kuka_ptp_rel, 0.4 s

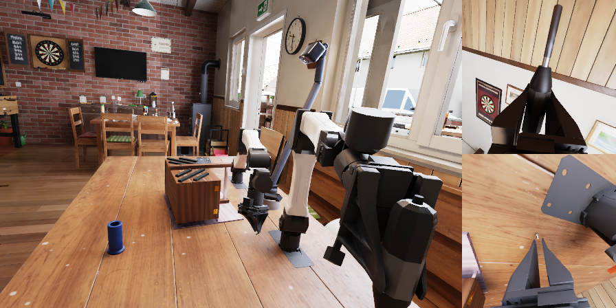R joints 79 54 48 62 96 46, 142 215 23, 15 24 -96, -55 82 13, 12. L joints -70 1 98 1 86 0, 243 773 309, 40 90 -17, -91 40 -1, 34. Camera 474 923 483, -28 -93 -24, -96 27 7

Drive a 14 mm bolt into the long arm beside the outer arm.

R: PTP_REL {A1 0.02, A2 0.34, A3 -0.13, A4 0.02, A5 0.18, A6 0.11}
L: PTP_REL {A1 -0.02, A2 0.04, A3 -0.05, A4 0.02, A5 -0.02, A6 0.01}
L: GRIP(22.7)
